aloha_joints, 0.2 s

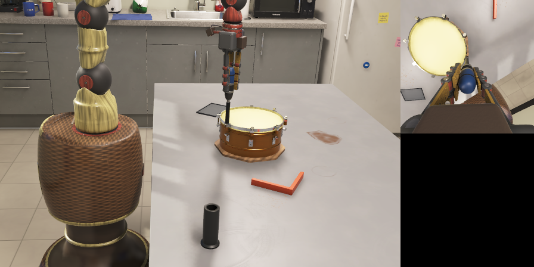R joints 21 1 14 98 0 68 14, 497 -179 263, 0 0 -100, -58 -81 0, 30. Torso joints 60. Base. Camera 264 -1623 694, 9 92 -39, 100 -8 3
[0.367, 0.021, 0.236, 1.703, -0.004, 1.185, 0.251, 0.23, 0.060, 0.000, 0.000, 0.000]

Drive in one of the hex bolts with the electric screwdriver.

[0.364, 0.019, 0.240, 1.708, -0.012, 1.176, 0.257, 0.00, 0.060, 0.000, 0.000, 0.000]
